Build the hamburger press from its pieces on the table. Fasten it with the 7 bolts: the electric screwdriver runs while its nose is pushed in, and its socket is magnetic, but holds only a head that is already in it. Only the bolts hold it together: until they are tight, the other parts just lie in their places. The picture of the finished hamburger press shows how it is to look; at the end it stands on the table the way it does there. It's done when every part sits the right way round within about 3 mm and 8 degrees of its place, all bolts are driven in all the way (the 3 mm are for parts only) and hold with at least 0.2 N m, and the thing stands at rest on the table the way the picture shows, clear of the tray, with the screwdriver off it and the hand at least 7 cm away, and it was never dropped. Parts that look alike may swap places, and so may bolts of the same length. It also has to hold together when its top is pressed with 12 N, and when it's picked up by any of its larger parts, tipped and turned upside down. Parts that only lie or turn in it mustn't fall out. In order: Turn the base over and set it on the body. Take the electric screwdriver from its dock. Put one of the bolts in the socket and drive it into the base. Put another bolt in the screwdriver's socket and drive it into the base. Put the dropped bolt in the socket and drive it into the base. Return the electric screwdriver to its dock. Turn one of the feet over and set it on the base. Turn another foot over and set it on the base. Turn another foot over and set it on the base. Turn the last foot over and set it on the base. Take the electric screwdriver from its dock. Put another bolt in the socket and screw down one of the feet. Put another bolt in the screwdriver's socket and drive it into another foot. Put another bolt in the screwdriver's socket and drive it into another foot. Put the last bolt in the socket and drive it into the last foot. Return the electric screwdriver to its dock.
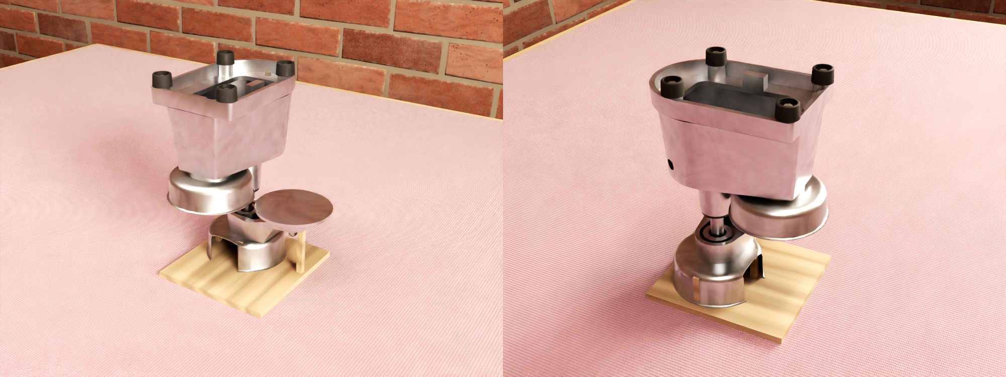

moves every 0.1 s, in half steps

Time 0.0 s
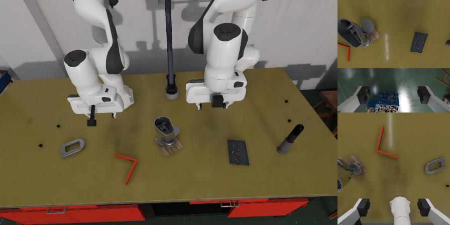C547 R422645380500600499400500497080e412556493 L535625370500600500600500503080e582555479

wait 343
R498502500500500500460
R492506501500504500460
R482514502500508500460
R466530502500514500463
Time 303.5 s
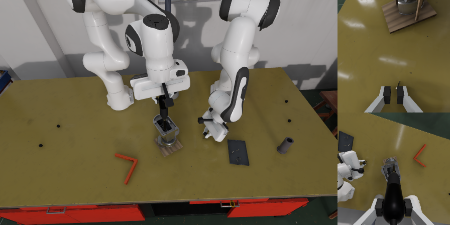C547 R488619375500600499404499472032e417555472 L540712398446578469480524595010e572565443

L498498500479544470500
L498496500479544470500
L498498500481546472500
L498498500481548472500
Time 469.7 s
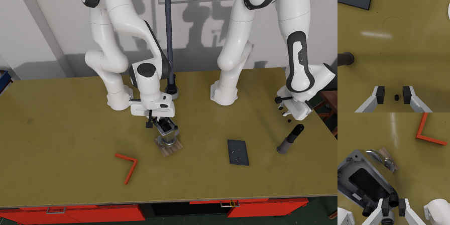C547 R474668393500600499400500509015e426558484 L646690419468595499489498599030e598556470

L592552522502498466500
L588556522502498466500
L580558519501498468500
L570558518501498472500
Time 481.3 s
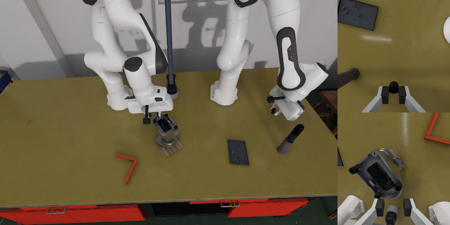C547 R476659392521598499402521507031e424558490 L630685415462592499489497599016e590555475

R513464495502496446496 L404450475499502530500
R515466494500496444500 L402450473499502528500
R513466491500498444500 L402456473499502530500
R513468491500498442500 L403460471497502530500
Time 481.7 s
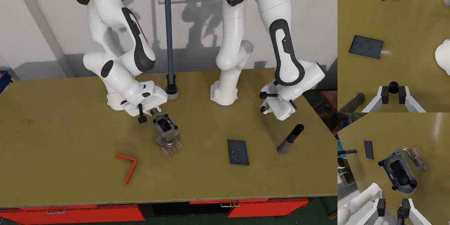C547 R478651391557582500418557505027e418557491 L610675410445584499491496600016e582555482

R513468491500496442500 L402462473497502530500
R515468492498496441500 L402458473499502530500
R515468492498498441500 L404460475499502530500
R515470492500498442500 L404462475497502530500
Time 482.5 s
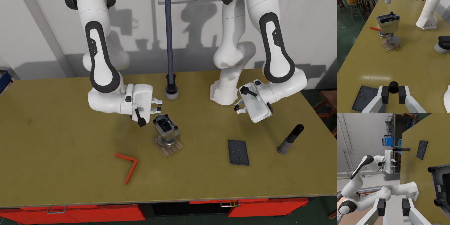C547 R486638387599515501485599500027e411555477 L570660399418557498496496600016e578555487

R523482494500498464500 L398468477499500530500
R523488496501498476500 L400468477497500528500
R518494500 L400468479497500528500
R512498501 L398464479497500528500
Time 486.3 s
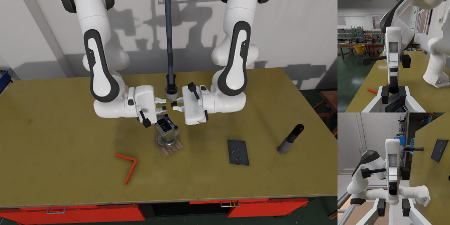C547 R490636386600501502499600500027e412555470 L497636387400501498498499600016e577555472

R508500501
R516498500
R522498500
R522500500
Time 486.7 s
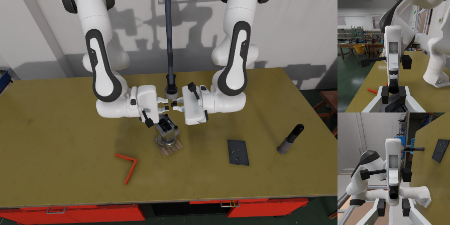C547 R493636386600501502499600500027e412555469 L497636387400501498498499600016e577555472

R520500502
R514500502
R508500501
R502500498
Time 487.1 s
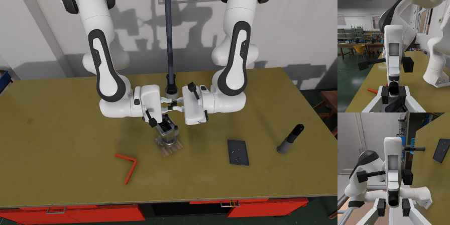C547 R496636387600501502499600500027e413555468 L497636387400501498498499600016e577555472

hold
R500500500500502500473
R500500500
hold
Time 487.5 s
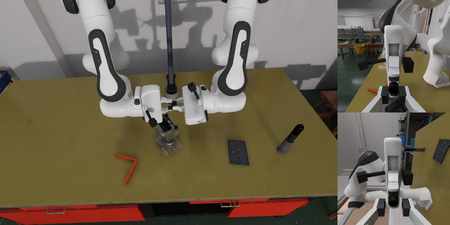C547 R496636387600501501499600500021e413555469 L497636387400501498498499600016e577555472

hold
hold
L500500500500500502500
hold
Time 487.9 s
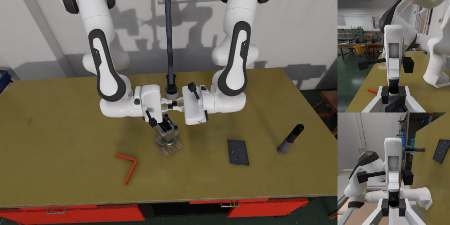C547 R496636387600501501499600500015e413555469 L497636387400501498498499600016e577555472

hold
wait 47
L500500500500500500515
L500500500500500500511
hold
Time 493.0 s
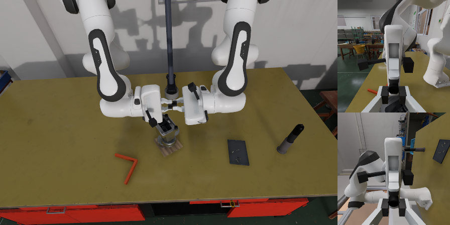C547 R496636387600501501499600500015e413555469 L497636387400500498498499600023e577555472

hold
hold
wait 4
L504500498
L512500499
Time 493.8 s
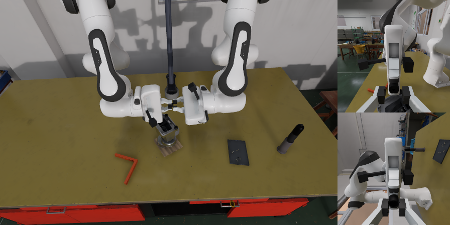C547 R496636387600501501499600500015e413555469 L498636387400501498498499600027e577555472

R496500500 L528502497500500498500
R490502499 L545504497498502496500
R485506494497498508500 L565512495493506489500
R481514492494498519500 L581520491488512481537
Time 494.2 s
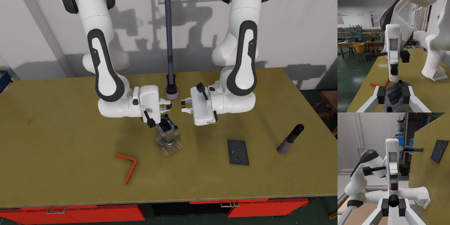C547 R494637386600504502496600498015e413555469 L509638386400506500500503600027e578555473

R481522488490498533500 L594528486485518474500
R482530484487498545500 L597536480483522470500
R484536480484496553500 L599538479483526470500
R486538480484496557500 L599536479483530468500
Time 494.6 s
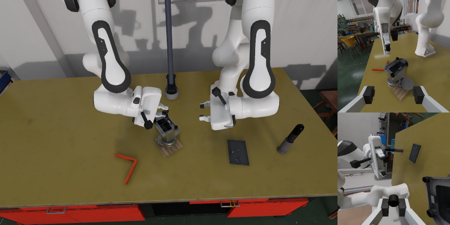C547 R491642383595531503469595490015e413555472 L526644383404524512515512598064e582555469

R490540481484494557500 L599536477483532470500
R492538483484492557500 L599536477485536470500
R494536483486490559500 L601540475487538472500
R494532483486490559500 L602538473489542473500
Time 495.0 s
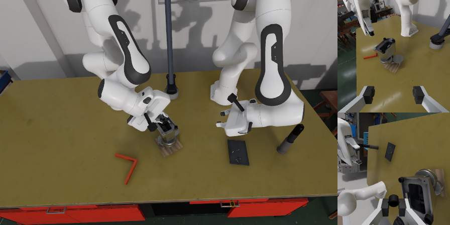C547 R488650379575566502436573478015e414555472 L547651378416545531542517589064e587557459

R494532485488488557500 L602540473493544475500
R496530485488486555500 L600538473496546477500
R495532487490486553500 L599540475500548482500
R495530489490486553500 L599540477504550482500
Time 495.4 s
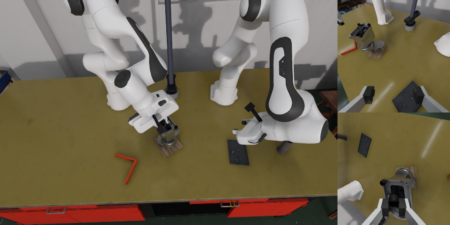C547 R487657376538592501414536465015e417556467 L570660372441559555573510568064e593563445

R495532491494484552500 L599540477508552485500e533552421
R495528491495484550500 L597540476511554487500
R493530491496488540500 L599542477517552490500
R495528493497490530500 L599542475521552492500
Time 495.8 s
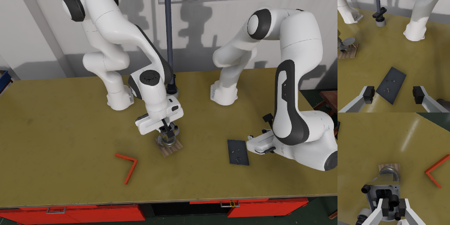C547 R486663374507600500411506455015e418558459 L591668367470557577593499537064e599575429

R496528496500494518500 L601542479527552495500
R500524498499496510500 L600542485531550495500
R502518500 L602544487536548498500
R502510502 L602544485540546498500
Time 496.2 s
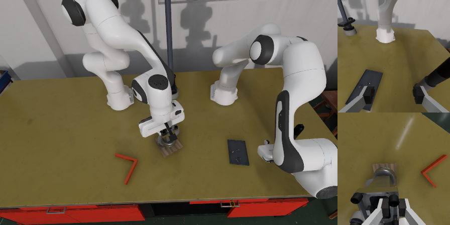C547 R486667373500600499412499453015e419559454 L610675364497542591600493507064e602593413

R500504500 L600544489544542499500
L597542493546538499500
L589542500544532499500
L574538508538524500500
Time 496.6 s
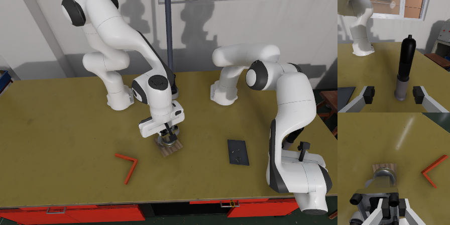C547 R486668373500600499412500453015e419559453 L632684363523510597597497477064e601616403

L551528514526516499500
L530522517516510500500
L512516515
L505512513
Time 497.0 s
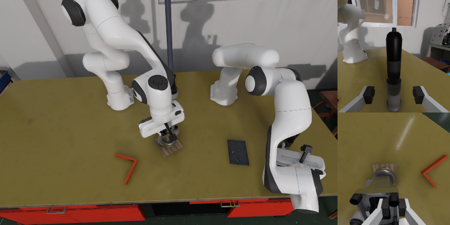C547 R486668373500600499412500453015e419559453 L638689366528501596596500472064e601622402

hold
L500502502
hold
hold
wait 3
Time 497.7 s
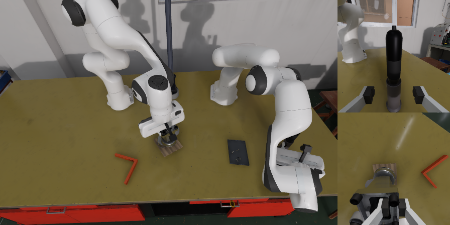C547 R486668373500600499412500453015e419559453 L638689367529501596596500471064e602621402

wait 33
L502500502
R500504502 L503500506
R500506502 L504498515
R498508502 L507498525498500502500
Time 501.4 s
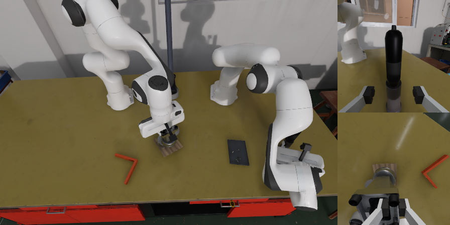C547 R486669374500600499412500453015e419559453 L638689369529501596596500471064e602620403

R498506500 L511500531
L512500534498500502500
R500502500 L509500531
L509498529
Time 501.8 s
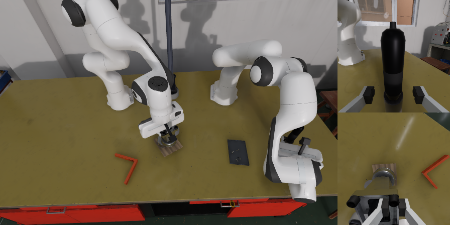C547 R486669374500600499412500453015e419559453 L641689376529502596596500471064e604612405

L507500525e515474512
L506500519
L503500510
L500500504
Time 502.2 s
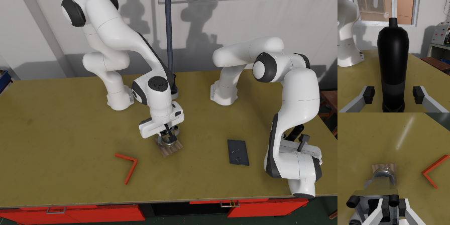C547 R486669374500600499412500453015e419559453 L641689379529502596596500471064e606609407

hold
hold
L500500500500500500460
L500500500500500500460
L500500500500500500460
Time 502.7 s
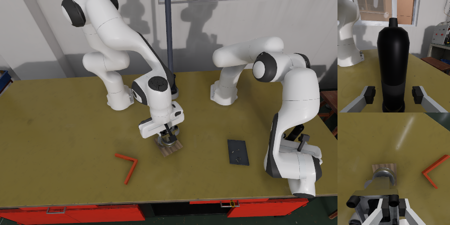C547 R486669374500600499412500453015e419559453 L642689379529502596596500471054e606608407

L500500500500500500460
L500500500500500500460
L500500500500500500467
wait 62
R500500500500500500514 L502498500
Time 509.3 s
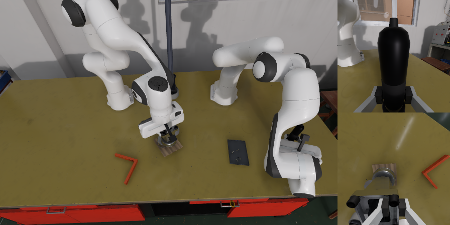C547 R486669374500600499412500453015e419559453 L641689379529502596596501471033e606608407

R500500500500500500513 L502490500
L502476500
L502452500
L502432500
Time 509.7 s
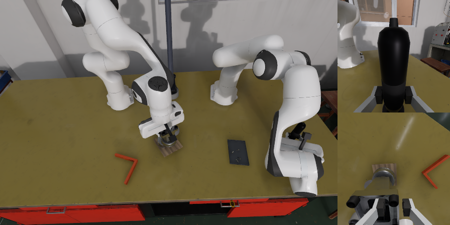C547 R486669374500600499412500453028e419559453 L642684379529502596596501471033e606605408

L502416500
L500410502
R500496500 L496410500500498500500
R500488500 L486414498500492500500
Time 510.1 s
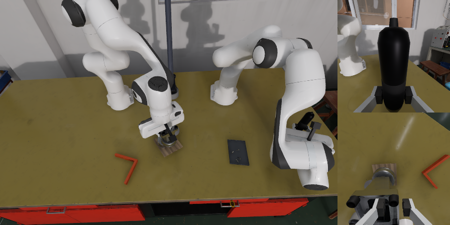C547 R486669374500600499412500453028e419559453 L642666379528503596596501471033e604594413

R500478498 L470422503500482500500
R504468498500498500500 L449430508502470500500
R510456503500492500500 L424442510502458500500
R517444508500486500528 L406450510502448500500
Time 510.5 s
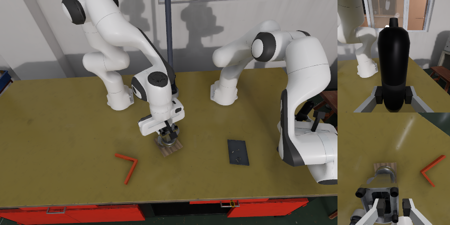C547 R486664374500600499412500452028e419558456 L634653381514503599599501486033e603590416

R525430515500476500500 L396458509502444500500
R530422519502468500500 L395464507502444500500
R536414520502462500500 L393468504502444502500
R540414520500460500500 L393470506500446502500
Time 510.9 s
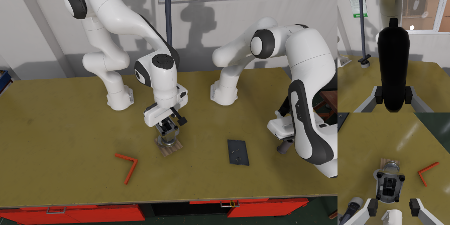C547 R492647377501600500425500433056e419557464 L610644383472502596596500528033e601586419

R546412523500456500500 L390474508500446500500
R548414523500456500500 L388476508500448500500
R546414519502454502500 L390480508500448500500
R546414517500454502500 L390480508500448500500
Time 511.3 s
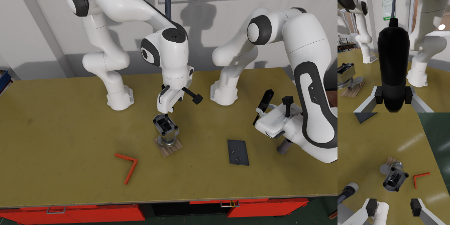C547 R501631381501600499447500415056e419556467 L590640384444501583583500556033e598574429

R549414515500456500500 L391480506500450500500
R552416518502458500500 L391480506500450500500
R552416518502458500500 L391482504500452500500
R548418517500462500500 L393484504500452500500
